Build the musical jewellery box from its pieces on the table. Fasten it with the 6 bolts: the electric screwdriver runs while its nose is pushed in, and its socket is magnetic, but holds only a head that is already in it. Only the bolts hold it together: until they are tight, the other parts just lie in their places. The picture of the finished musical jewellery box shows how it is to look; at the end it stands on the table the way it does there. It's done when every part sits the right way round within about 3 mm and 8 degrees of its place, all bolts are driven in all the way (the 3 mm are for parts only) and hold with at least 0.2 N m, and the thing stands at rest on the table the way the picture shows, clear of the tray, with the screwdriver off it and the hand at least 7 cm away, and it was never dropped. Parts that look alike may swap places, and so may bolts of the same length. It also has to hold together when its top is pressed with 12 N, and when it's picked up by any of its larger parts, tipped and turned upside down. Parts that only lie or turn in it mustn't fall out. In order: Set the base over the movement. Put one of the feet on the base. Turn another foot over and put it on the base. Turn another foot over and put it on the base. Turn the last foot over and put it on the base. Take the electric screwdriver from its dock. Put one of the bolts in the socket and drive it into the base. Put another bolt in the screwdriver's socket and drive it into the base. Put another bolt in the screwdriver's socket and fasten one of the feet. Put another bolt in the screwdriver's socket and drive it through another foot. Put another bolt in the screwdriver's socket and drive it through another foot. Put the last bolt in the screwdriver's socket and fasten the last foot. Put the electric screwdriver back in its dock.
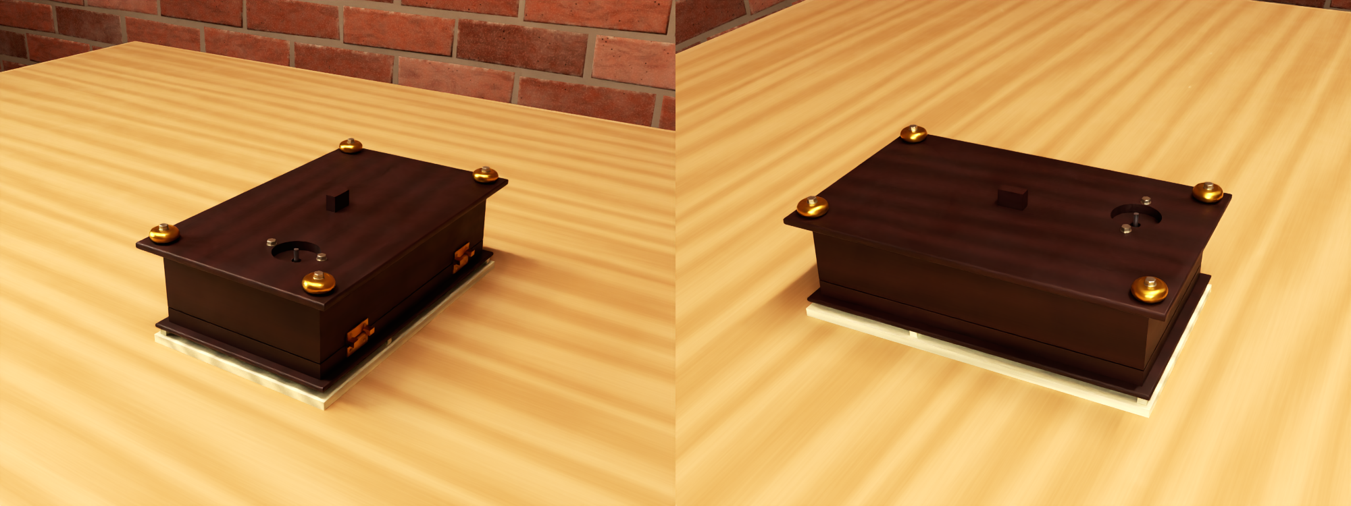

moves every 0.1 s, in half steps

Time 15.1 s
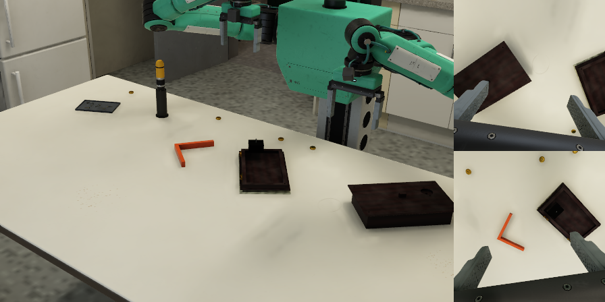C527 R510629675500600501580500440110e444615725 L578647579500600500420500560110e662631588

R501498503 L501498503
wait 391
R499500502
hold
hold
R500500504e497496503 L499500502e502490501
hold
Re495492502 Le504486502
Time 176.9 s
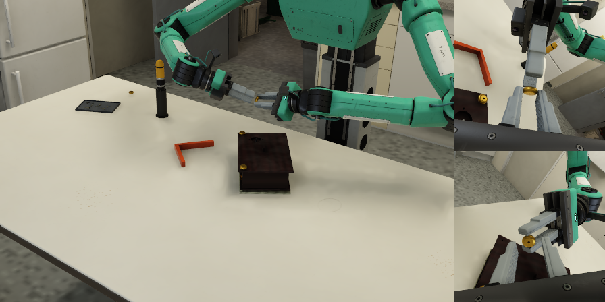C527 R521664660593534488515433427033e451640758 L523666662423522560533434567019e657652612

R524506499
R517506500
R509502499
hold
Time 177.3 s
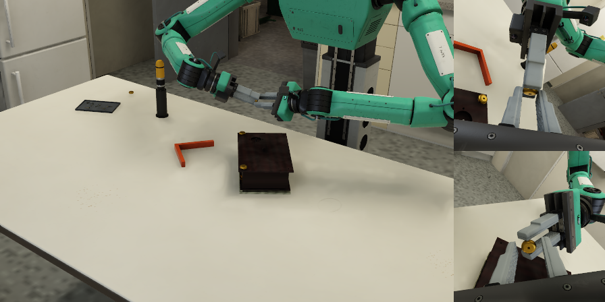C527 R524665660593534488515433427033e452641757 L523666662423522560533434567019e657652612

hold
R501500503500500500466
hold
hold
hold
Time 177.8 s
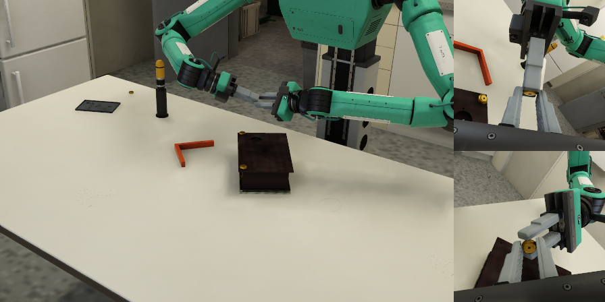C527 R524665660593534488515433427019e452641757 L523666662423522560533434567019e657652612

hold
hold
hold
hold
R502498501
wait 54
L501498503500500500515
hold
hold
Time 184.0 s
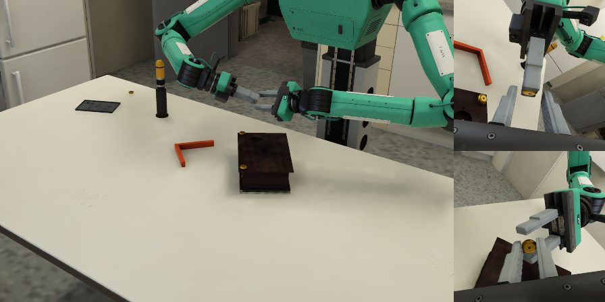C527 R524665660593534488515433427019e452641757 L523666662423522560533434567034e657652612

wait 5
R499498502 L502500501
R490494504 L514504497502500496500
R480488507501500503500 L530508491501498492500
R473472508500498511500 L544508472505494476500
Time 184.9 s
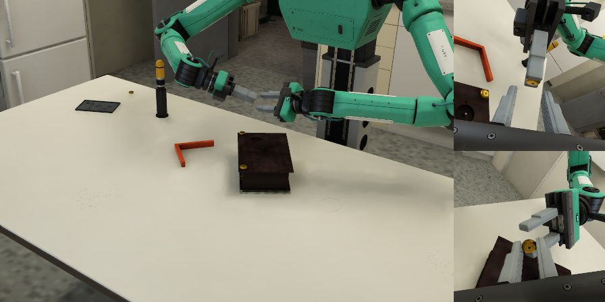C527 R522664660593534488515434427019e451640758 L525667661423524560532433567034e660650611

R472456510498498521500 L553508455511488461500e536432459
R487450510497498529500 L556504443513484451500
R511452509497496533500 L554502442514480445500
R542474508498494542500 L549500444515478443500
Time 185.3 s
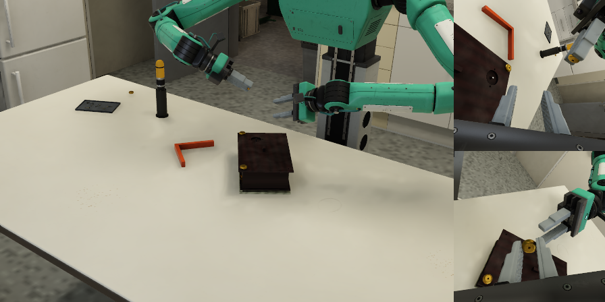C527 R518656662586550489527436428019e446631758 L536668651428542555503422563034e668634602

R562502506499492551500 L546502445513474443500
R567524506498490558500 L544502451512470444500
R561538505498490562500 L540502454509468445500
R552548504500490563500 L537504457507464447500
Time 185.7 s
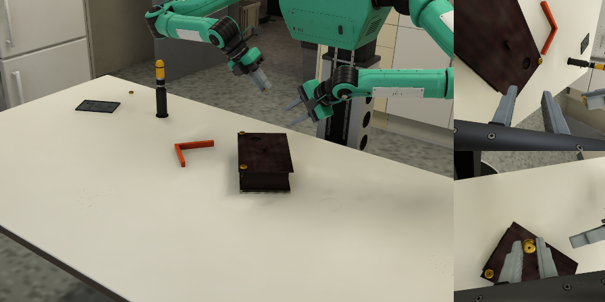C527 R532659664556583494558456432019e445625740 L547669637442568545452427549034e670622598

R547556502501488561500 L534504458505462450500
R544570503502488559500e546494376 L536504459503460451500
R542580504501490555500 L537504457500458452500
R531582504503492545500 L538500455497454455500
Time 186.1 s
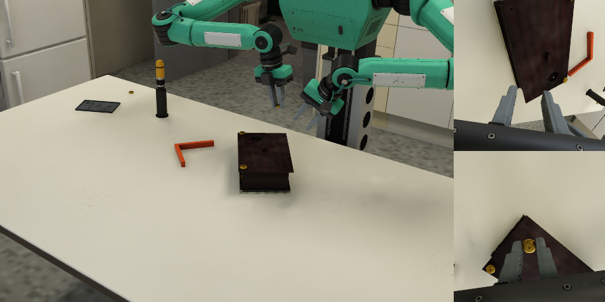C527 R542674664515599499577487437019e455624714 L555671628459586532418450527034e669616595

R519578506504492532500 L540498456496452457500
R509560506501496518500 L543500453493452458500e487476488
R503542503 L545502449491452459500
R499522502 L548498440487450462500
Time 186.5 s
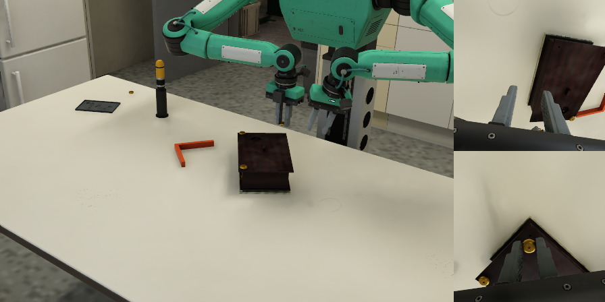C527 R544688664499600501580501439019e463629706 L564671616479597516402480495034e667612593

L551496432484450465500
R501498503 L557500430485458472500
L559504435488466478500
L546508452492480488500
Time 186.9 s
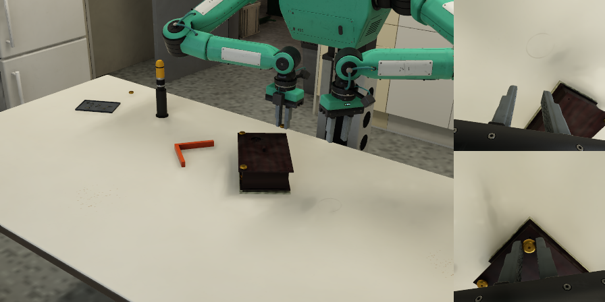C527 R544689664500600501580501439019e463629707 L576671601497600502407498464034e670608593

L528510468495492496500e516490504
L512506486
hold
L499498502
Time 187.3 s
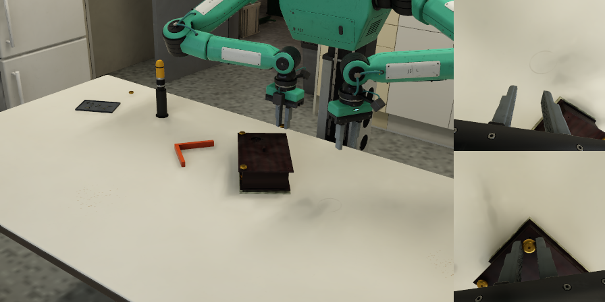C527 R544689664500600501580501439019e463629707 L580673596499600500408499461034e673607594

hold
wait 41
R499506502
R500518500
R503524499
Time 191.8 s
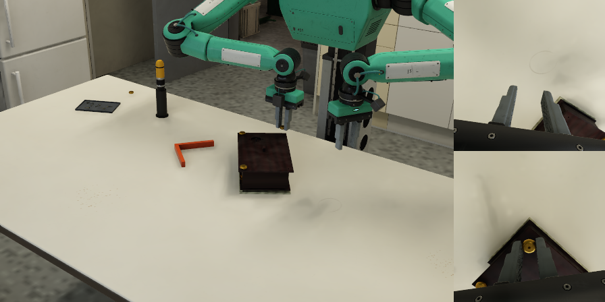C527 R544691664500600501580501440019e463630707 L580673596499600500408499461034e673607594

R500522500
R499516502
R498512504
R501508503500500500514
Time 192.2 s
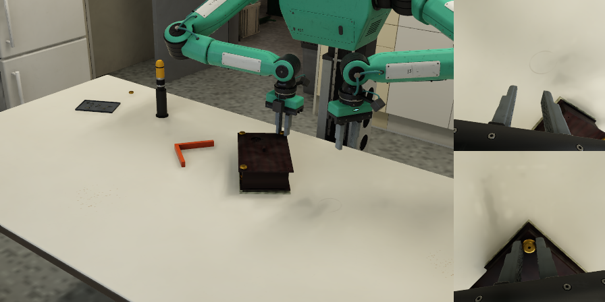C527 R545695663500600501580501440019e464632707 L580673596499600500408499461034e673607594

R499502502500500500513
R499500502
hold
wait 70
R501494503
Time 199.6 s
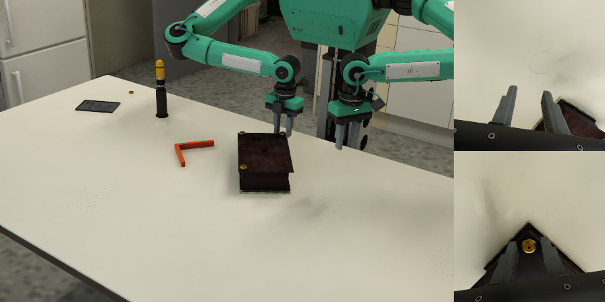C527 R544696663500600501580501440032e464632707 L580673596499600500408499461034e673607594

R501476503
R498456504500504500500
R489436511500514500500
R475422520500522500500
